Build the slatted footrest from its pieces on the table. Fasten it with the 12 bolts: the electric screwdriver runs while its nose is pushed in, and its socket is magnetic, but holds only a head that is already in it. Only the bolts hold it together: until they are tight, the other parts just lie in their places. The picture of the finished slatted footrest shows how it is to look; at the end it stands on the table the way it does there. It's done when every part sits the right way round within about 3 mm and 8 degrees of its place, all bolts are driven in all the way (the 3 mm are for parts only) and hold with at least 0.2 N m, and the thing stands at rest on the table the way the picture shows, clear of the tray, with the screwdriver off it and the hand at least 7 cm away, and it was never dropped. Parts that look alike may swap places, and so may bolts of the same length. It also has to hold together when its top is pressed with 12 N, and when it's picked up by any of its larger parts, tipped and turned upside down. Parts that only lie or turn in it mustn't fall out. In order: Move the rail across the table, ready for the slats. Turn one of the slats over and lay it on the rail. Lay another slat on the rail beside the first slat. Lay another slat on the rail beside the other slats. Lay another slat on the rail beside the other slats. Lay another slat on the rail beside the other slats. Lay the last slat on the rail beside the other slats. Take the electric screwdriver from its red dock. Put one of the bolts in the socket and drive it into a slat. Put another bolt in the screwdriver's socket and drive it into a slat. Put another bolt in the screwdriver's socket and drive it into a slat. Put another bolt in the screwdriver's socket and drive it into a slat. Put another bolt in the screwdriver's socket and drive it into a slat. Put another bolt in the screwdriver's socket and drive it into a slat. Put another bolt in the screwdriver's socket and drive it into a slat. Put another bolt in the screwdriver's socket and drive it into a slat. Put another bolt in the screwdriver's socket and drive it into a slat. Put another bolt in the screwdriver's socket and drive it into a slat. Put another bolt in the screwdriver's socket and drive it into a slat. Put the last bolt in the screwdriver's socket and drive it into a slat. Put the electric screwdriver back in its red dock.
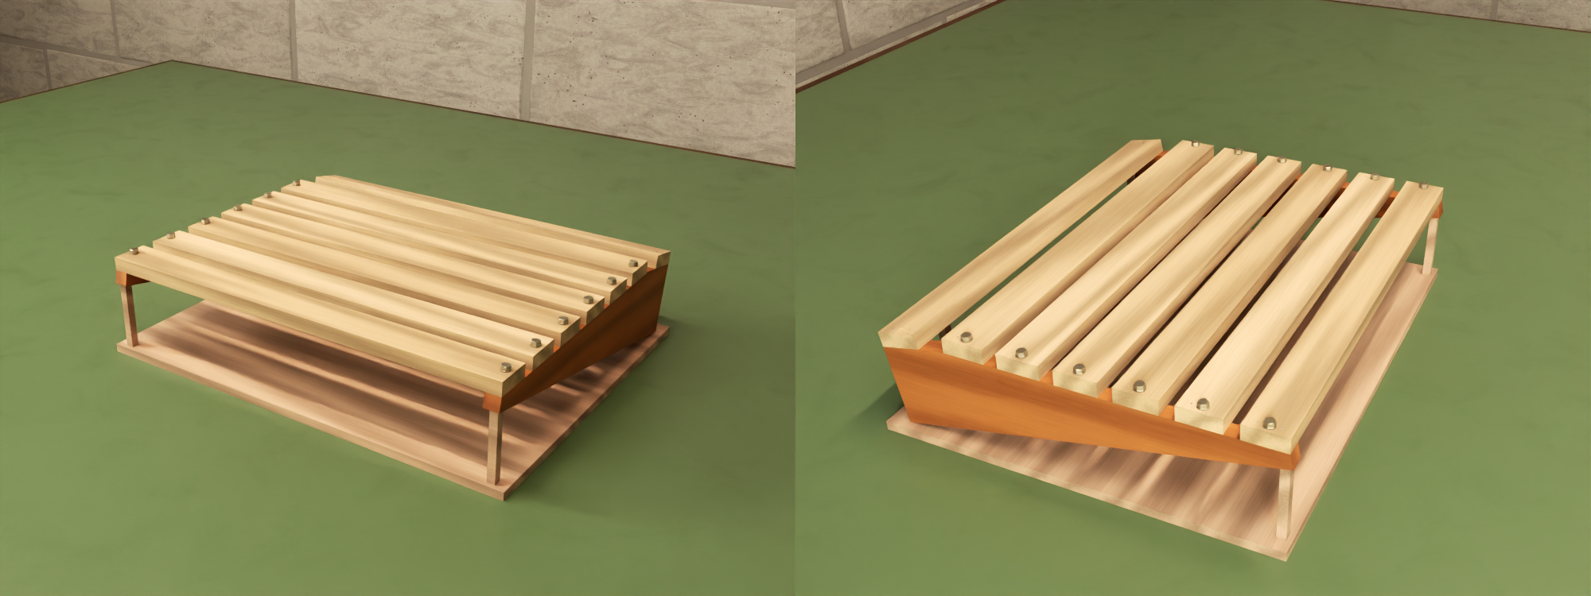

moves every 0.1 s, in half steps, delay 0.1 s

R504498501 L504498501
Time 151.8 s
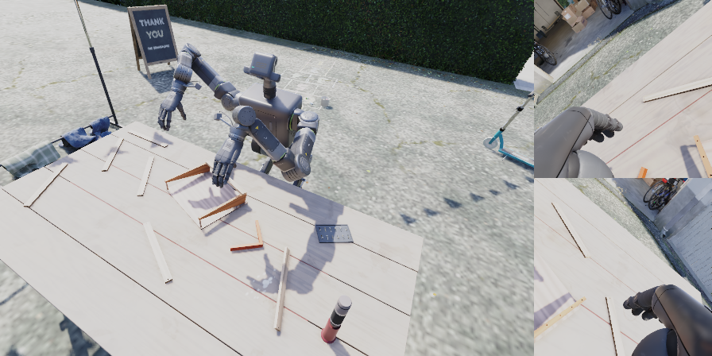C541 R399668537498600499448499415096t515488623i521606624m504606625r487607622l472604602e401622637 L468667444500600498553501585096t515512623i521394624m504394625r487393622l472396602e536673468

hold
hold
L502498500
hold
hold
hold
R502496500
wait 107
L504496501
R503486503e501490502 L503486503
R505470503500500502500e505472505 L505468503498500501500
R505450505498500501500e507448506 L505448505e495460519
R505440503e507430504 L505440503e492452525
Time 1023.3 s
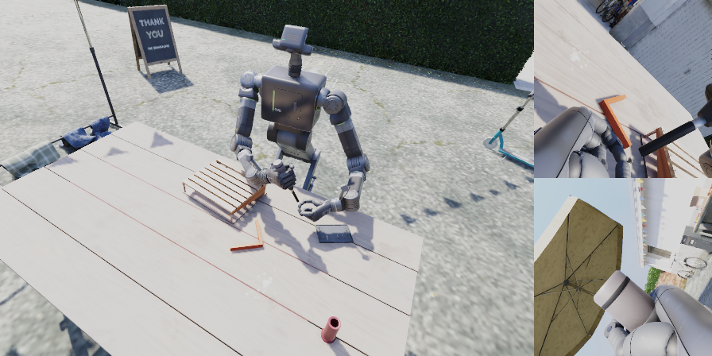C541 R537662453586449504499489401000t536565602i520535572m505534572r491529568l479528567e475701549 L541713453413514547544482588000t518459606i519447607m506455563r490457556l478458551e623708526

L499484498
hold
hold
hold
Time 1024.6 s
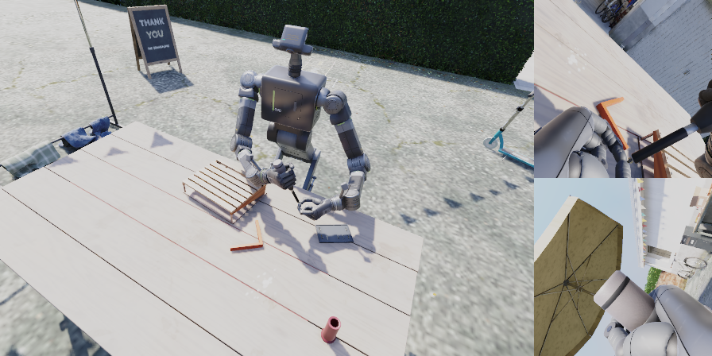C541 R537662453586449504499489401000t536565602i520535572m505534572r491529568l479528567e475701549 L540710452413514547544482588000t518459606i519447607m506455563r490457556l478458551e624707525

L497492503
hold
hold
hold
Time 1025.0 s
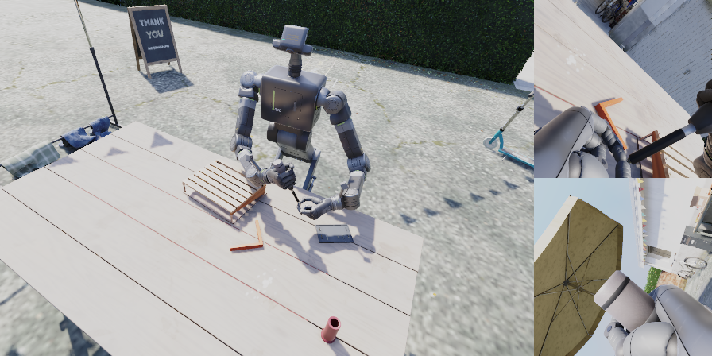C541 R537661453586449504499489401000t536565602i520535572m505534572r491529568l479528567e475701549 L540710453413514547544482588000t518459606i519447607m506455563r490457556l478458551e624707524

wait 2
L498494501t501493496i501507496m500500501
L496492501t502488492i503511492r500500501
L495488503t502486491i503513491
Rl500511480 L493486502i503514491r500501500
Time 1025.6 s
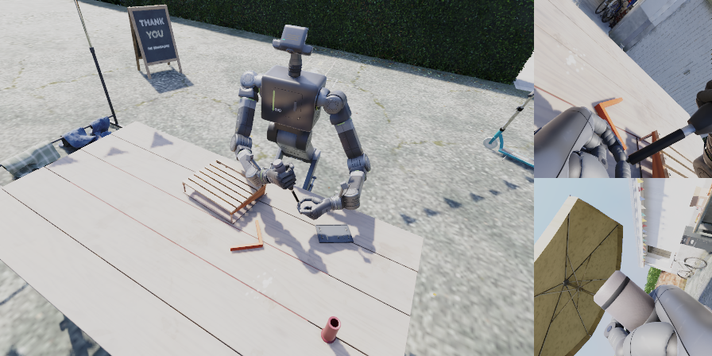C541 R536661453586449504499489401000t536565602i520535572m505534572r491529568l479528567e475701549 L540709452413514547544482588000t518459606i519447607m506455563r490457556l478458551e624707524

L493486502r500500499
L493486502m500500499
L493486502
L495488503i503514490
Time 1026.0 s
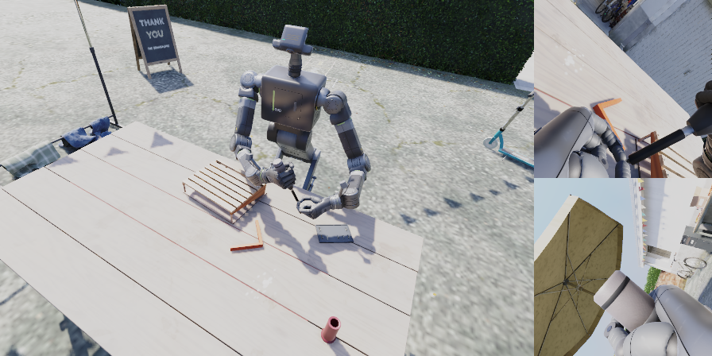C541 R536661453586450504499489401000t536565602i520535572m506534572r491529568l479528567e474701549 L539708452413515547544482588000t517459606i519447608m506455563r490457556l478458551e624707524

hold
hold
Rl499511480 L496490501
hold
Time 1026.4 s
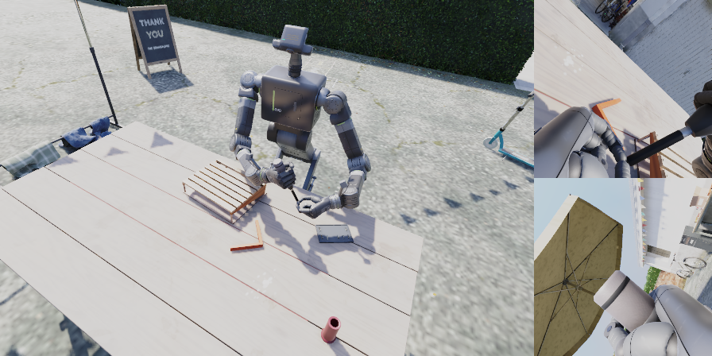C541 R536661453586450504499489401000t536565602i520535572m506534572r491529568l479528567e474701549 L539708452413514547544482588000t517459606i519447608m507455562r490457556l478458551e624706524

L495490503
Lt503486490
L497490503
hold
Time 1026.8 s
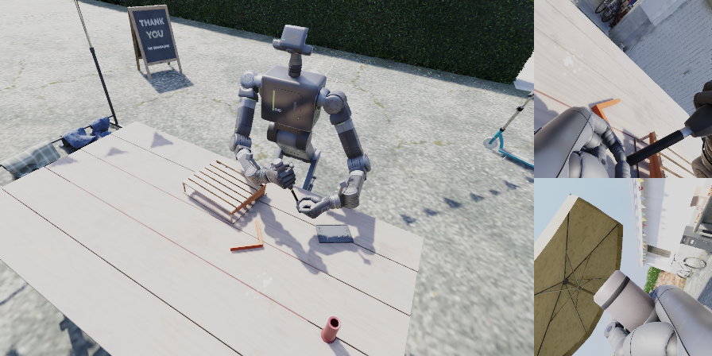C541 R536661453586450504499489401000t536565602i520535572m506534572r491529568l479528567e474701549 L539708452413514547544482588000t517459606i519447607m507455562r490457556l478458551e624706524

hold
hold
hold
Le485510502
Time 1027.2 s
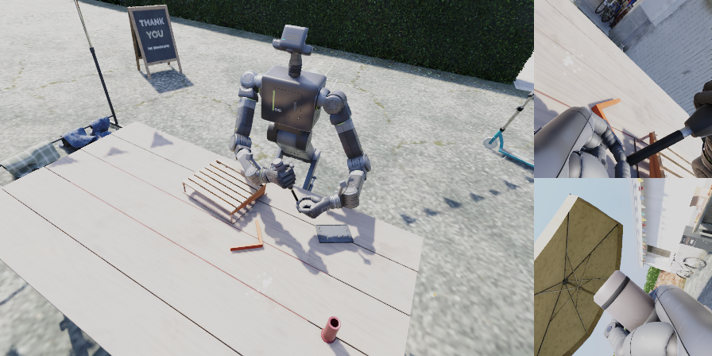C541 R536661453586450504499489401000t536565602i520535572m506534572r491529568l479528567e474701549 L539708452413514547544481588000t517459606i519447607m507455562r490457556l478458551e624706524

hold
Rm499508482
hold
hold
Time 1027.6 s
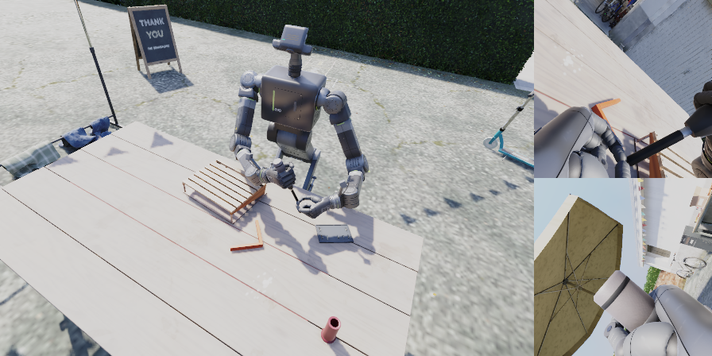C541 R536661453586450504499489401000t536565602i520535572m505534572r491529568l479528567e474701549 L539708452413514547544481588000t517459606i519447607m507455562r490457556l478458551e622708524

hold
hold
L500494502
L501498502
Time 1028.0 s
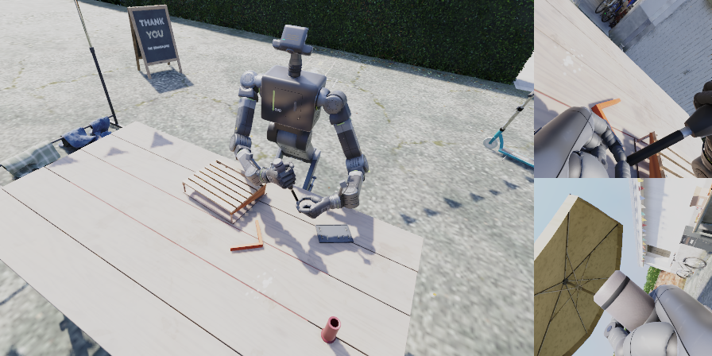C541 R536661453586450504499489401000t536565602i520535572m505534572r491529568l479528567e474701549 L539708452413514547544481588000t517459606i519447607m507455562r490457556l478458551e622708524

L503500503
L503502503t502491495i502509495
Lt500498499i500502499
Rm500508483 Lt500501500i500499500
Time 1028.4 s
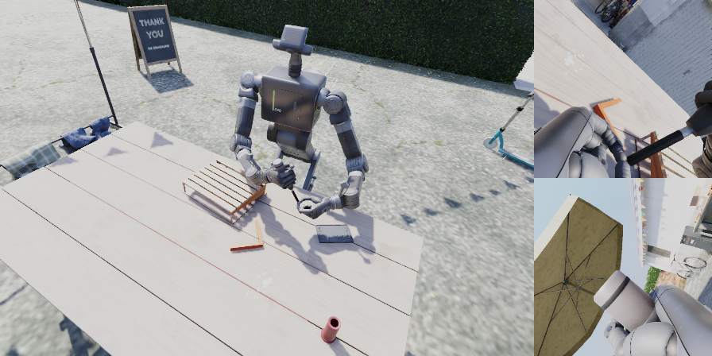C541 R537661453586450504499489401000t536565602i520535572m505534572r491529568l479528567e474701549 L540709452413514547544482588000t517459606i519447607m507455562r490457556l478458551e622708525

Lt500502500i500498500
Lt500503500i500497500
Lt500504500i500497500
Rr499514483 Lt500506500i499493500m500501503r500501502l500501502
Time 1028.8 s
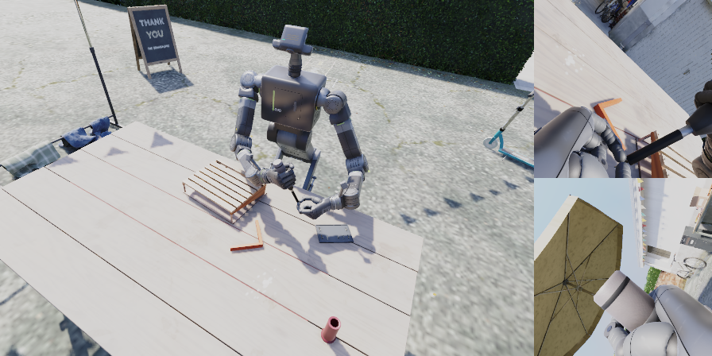C541 R536661453586450504499489401000t536565602i520535572m505534572r491529568l479528567e475701549 L540709452413514547544482588000t517462606i519444607m507455562r490457556l478458551e622708525

Li499493500m500501506r500503504l501502503
Li499493500r500502506l501502506
Li500498500m500500506r500501504
Lt500501500i500501500m500500506r500500502
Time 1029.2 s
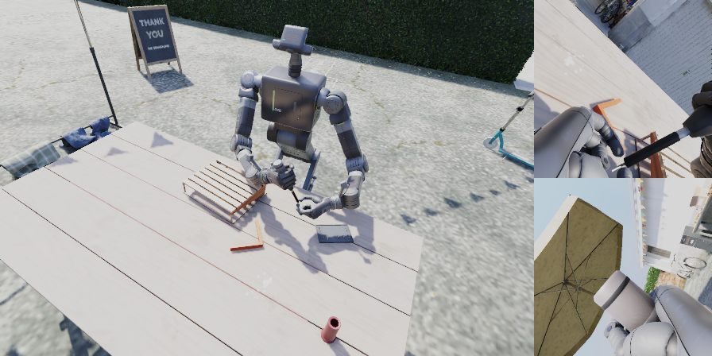C541 R537662453586449504499489401000t536565602i520535572m505534572r492529568l479528567e475701549 L540709452413514547544482588005t517466606i518437607m507456569r490459562l479461556e622708525

L504500501m500500505r500500502l500500502
L509500498r500500502l500500502
L520498493m500500502r500500502
R499494506 L523498491499500498500r500500502
